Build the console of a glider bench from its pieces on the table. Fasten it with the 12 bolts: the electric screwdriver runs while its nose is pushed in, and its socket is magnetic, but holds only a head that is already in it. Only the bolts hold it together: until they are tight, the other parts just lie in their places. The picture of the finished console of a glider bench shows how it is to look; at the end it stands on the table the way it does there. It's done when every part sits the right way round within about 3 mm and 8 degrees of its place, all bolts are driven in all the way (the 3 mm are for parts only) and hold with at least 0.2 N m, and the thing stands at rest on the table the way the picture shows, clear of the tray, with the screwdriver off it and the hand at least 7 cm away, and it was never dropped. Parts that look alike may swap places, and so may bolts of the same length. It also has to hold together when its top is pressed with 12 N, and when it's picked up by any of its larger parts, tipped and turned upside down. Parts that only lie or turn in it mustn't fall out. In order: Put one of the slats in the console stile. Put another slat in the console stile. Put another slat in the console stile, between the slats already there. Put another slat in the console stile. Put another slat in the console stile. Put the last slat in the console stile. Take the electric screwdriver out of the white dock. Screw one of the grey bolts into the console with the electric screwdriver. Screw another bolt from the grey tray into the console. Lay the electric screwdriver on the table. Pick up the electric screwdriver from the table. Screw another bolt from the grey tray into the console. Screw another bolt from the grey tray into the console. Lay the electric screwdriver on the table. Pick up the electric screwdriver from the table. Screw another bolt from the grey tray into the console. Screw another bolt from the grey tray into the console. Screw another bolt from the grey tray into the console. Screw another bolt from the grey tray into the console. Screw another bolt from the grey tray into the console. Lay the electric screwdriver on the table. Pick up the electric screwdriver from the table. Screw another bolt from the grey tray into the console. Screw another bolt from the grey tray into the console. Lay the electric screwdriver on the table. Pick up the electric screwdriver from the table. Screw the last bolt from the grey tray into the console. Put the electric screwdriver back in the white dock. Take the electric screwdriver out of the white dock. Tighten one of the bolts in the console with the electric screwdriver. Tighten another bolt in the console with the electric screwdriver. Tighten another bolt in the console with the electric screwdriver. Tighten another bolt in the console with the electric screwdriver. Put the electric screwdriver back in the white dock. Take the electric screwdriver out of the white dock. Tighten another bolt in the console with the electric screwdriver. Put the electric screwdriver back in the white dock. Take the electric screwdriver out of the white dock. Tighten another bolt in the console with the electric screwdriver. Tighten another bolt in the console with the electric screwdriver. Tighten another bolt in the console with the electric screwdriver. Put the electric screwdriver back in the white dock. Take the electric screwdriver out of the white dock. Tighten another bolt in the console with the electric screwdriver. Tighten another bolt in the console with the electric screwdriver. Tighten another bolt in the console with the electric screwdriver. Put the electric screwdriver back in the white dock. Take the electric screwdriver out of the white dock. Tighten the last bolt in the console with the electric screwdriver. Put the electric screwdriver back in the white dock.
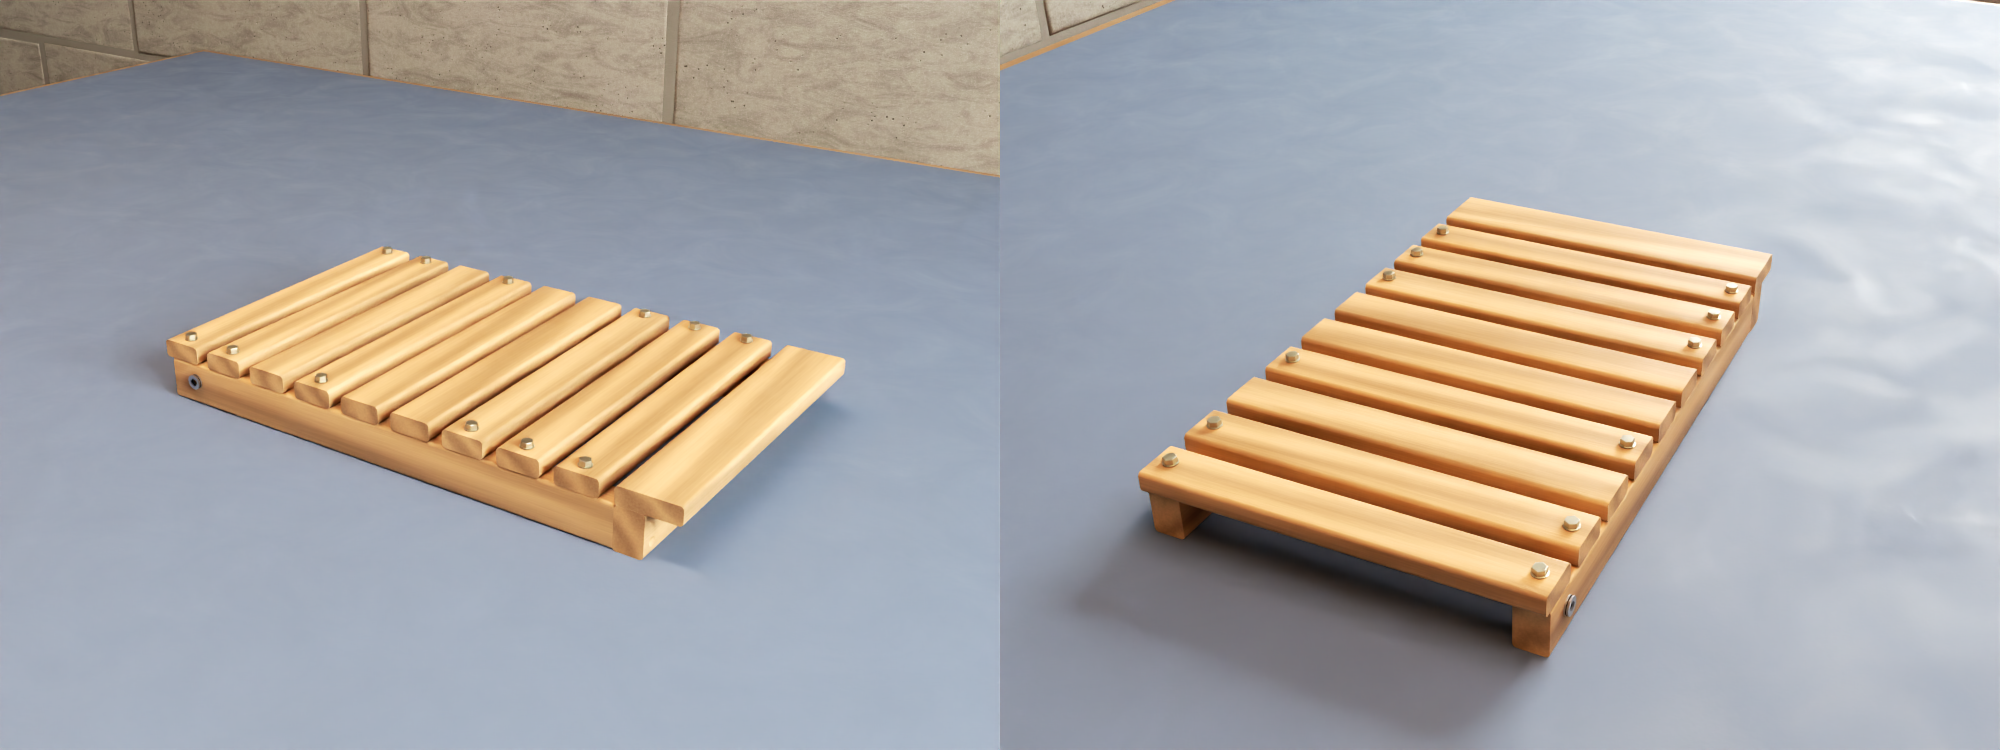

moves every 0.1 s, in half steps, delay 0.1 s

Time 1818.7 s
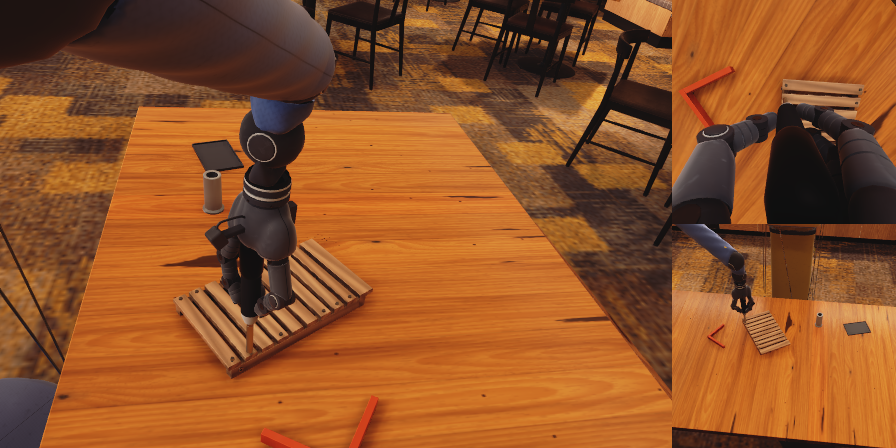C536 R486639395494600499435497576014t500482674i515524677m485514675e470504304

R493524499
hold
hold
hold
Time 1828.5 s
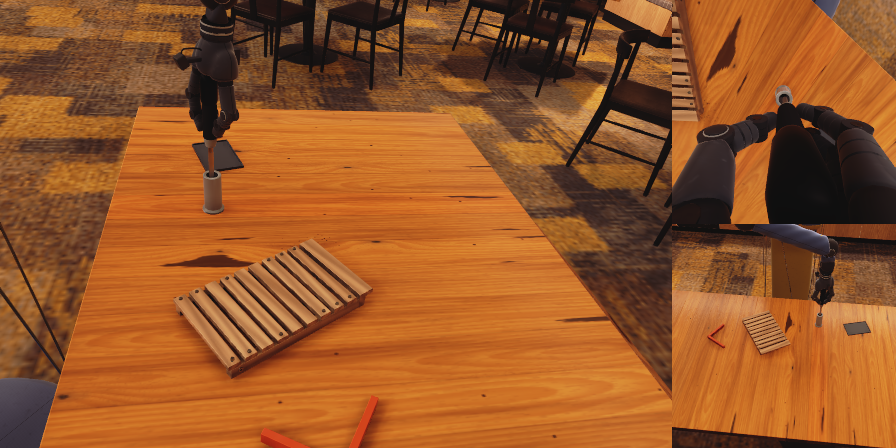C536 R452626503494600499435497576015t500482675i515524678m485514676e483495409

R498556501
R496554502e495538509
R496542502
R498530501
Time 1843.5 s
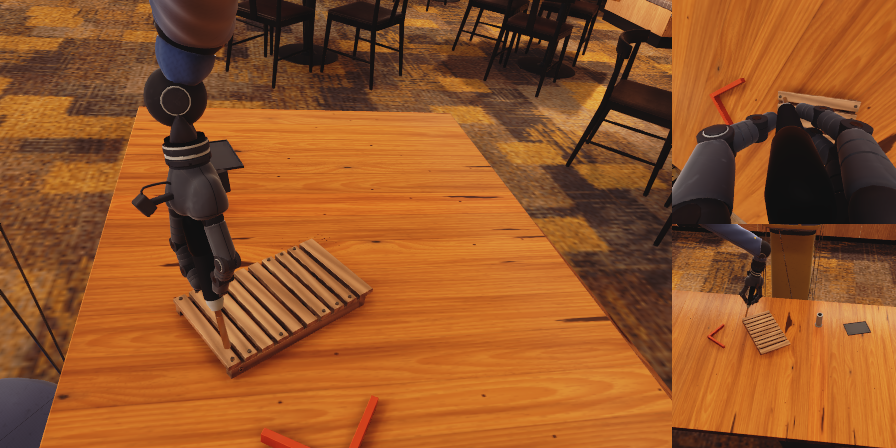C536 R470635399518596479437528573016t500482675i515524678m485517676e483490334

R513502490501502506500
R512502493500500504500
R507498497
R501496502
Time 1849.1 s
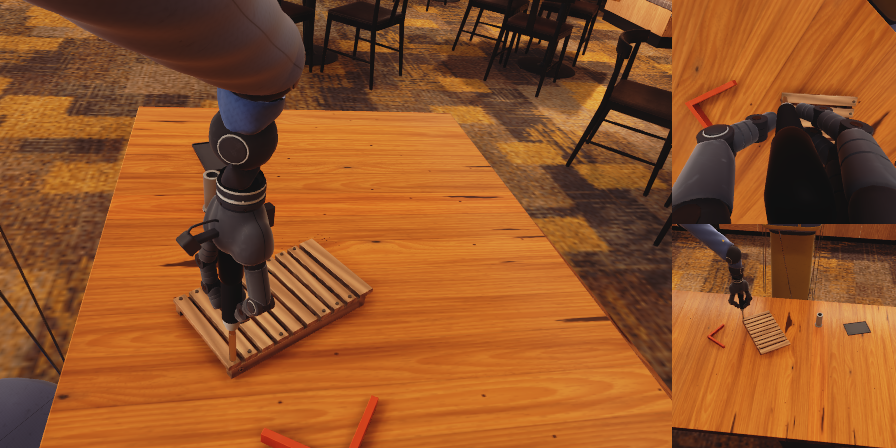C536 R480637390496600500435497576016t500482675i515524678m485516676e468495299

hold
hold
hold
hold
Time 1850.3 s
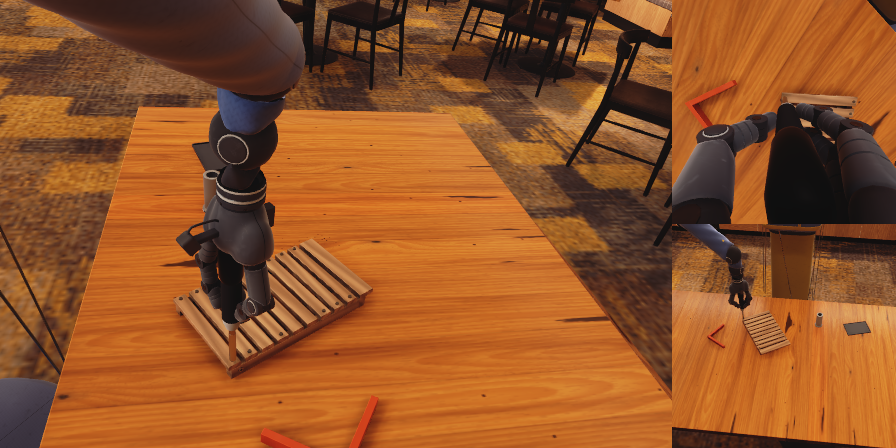C536 R480637390496600500435497576016t500482675i515524678m485516676e468495299

hold
hold
hold
hold
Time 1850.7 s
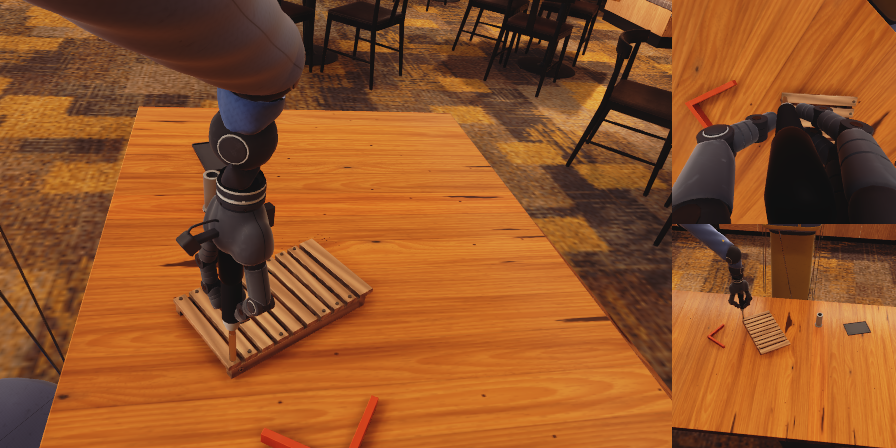C536 R480637390496600500435497576016t500482675i515524678m485516676e468495299

hold
hold
hold
hold
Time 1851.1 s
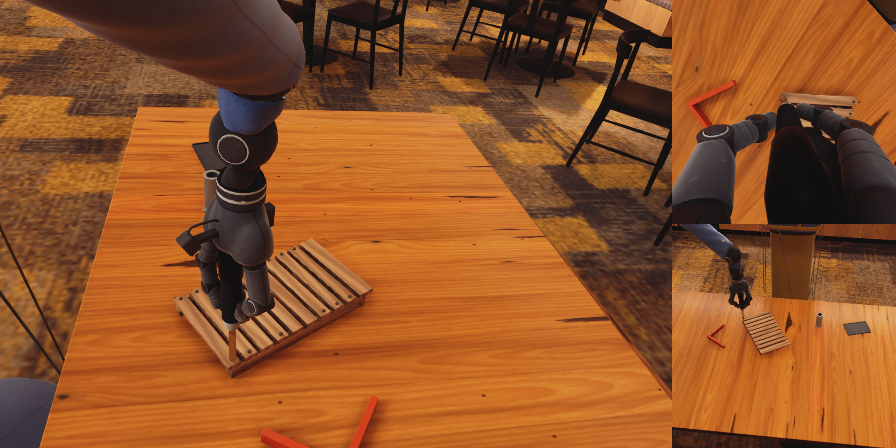C536 R480637390496600500435497576016t500482675i515524678m485516676e468495299

hold
hold
hold
hold
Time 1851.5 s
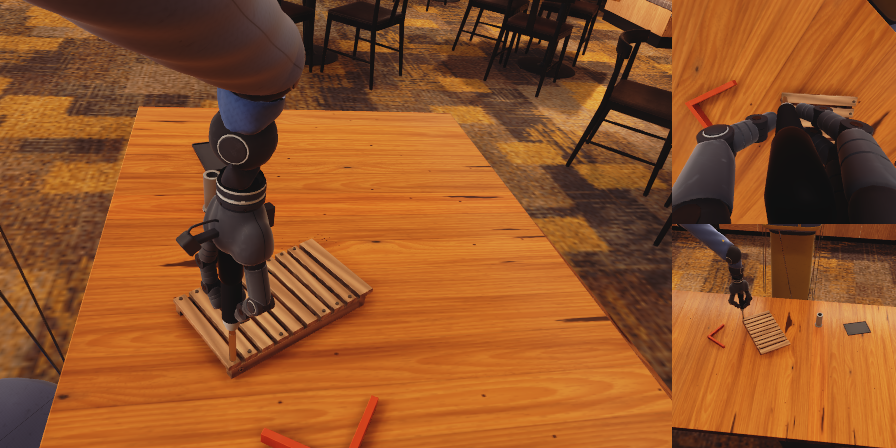C536 R480637390496600500435497576016t500482675i515524678m485516676e468495299

hold
hold
hold
hold
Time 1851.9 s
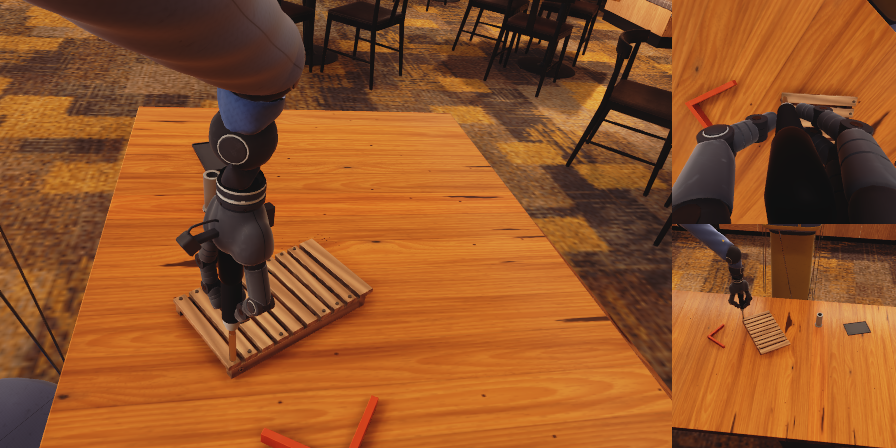C536 R480637390496600500435497576016t500482675i515524678m485516676e468495299

hold
hold
hold
hold
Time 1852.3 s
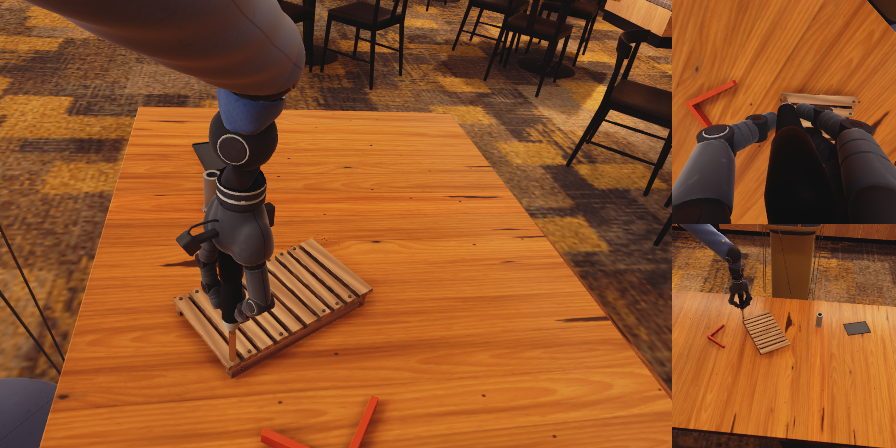C536 R480637390496600500435497576016t500482675i515524678m485516676e468495299

hold
hold
hold
hold
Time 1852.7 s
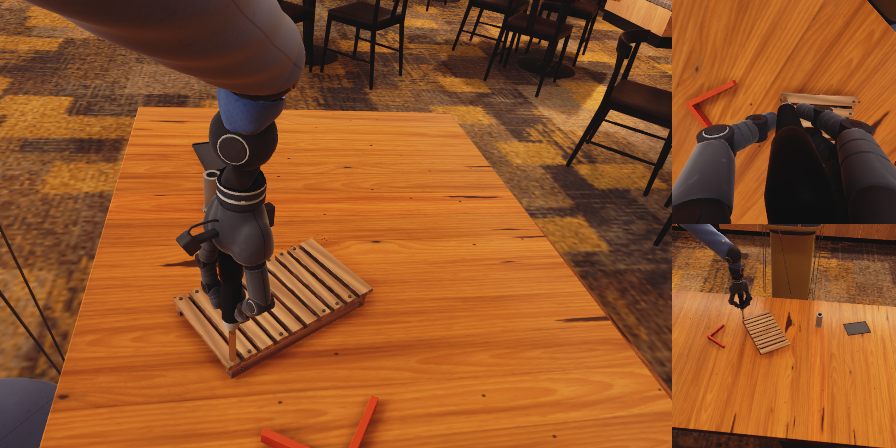C536 R480637390496600500435497576016t500482675i515524678m485516676e468495299

hold
hold
hold
R497500503
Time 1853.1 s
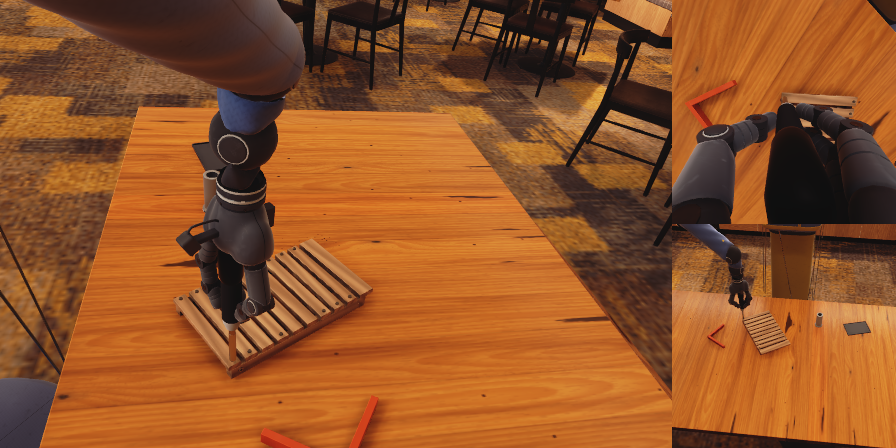C536 R480637390496600500435497576016t500482675i515524678m485516676e468495299

R497506503
R498512501
R498512501
R498512501
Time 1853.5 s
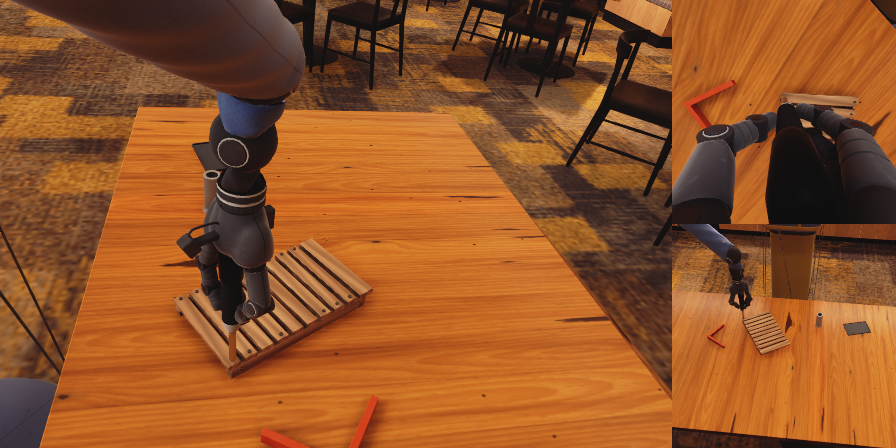C536 R480638390496600500435497576016t500482675i515524678m485516676e468496299

R498516501
R497518499t500517493i500481494m500489496
R497518499
R497520499m500489496
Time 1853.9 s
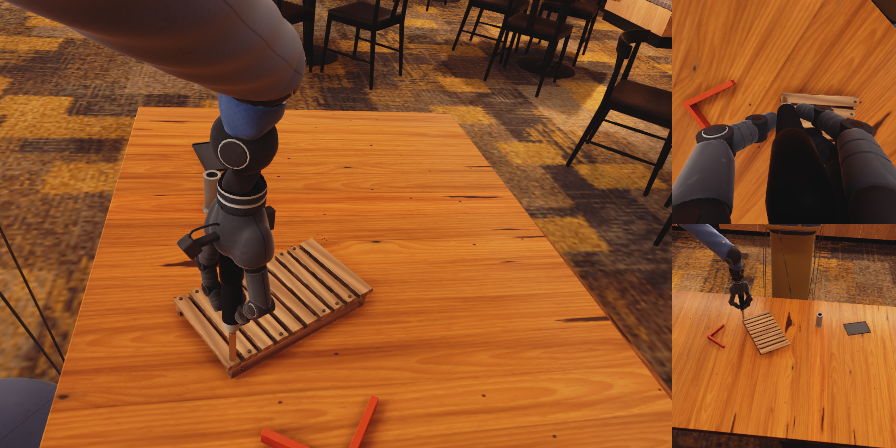C536 R480638390496600500435497576015t500482674i515524678m485516676e468496299

hold
R496520500
hold
R496520500
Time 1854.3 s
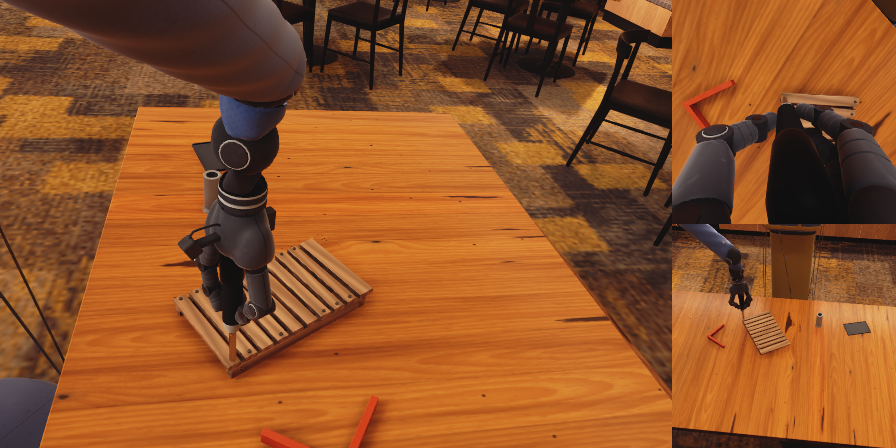C536 R480638390495600500435497576015t500482674i515524678m485516676e468496299

hold
R496520500
hold
R496520500
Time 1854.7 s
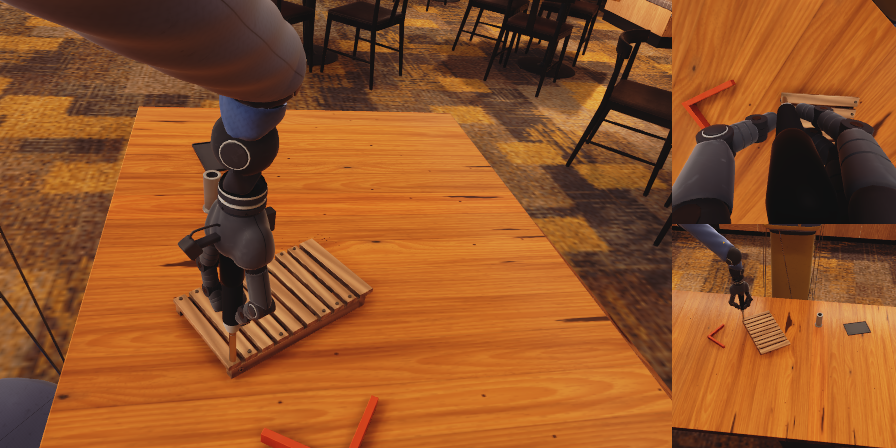C536 R480639390495600500435497576015t500482674i515524678m485516676e468497299

hold
R496522500
hold
hold
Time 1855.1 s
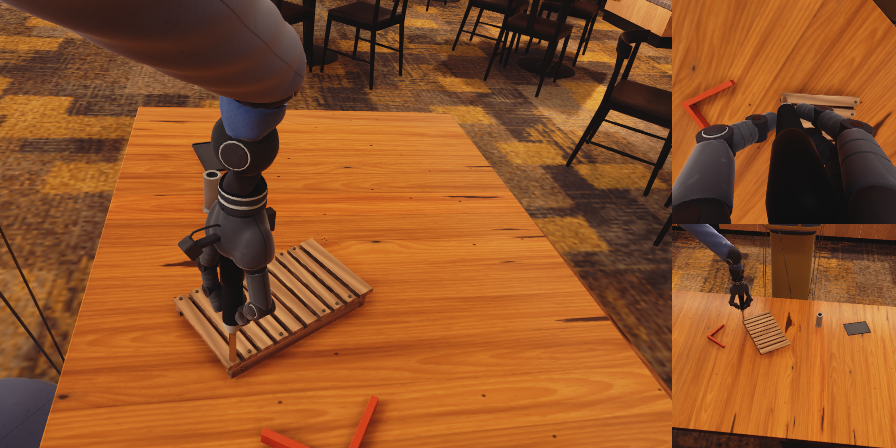C536 R480639390495600500435497576015t500482674i515524678m485516676e468497299

hold
hold
hold
hold
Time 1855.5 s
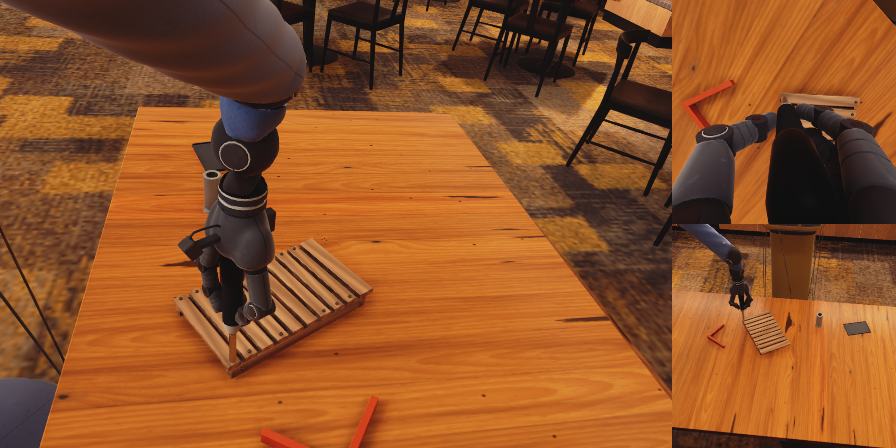C536 R480639390495600500435497576015t500482674i515524678m485516676e468497299

hold
R496520500
R497520499
hold
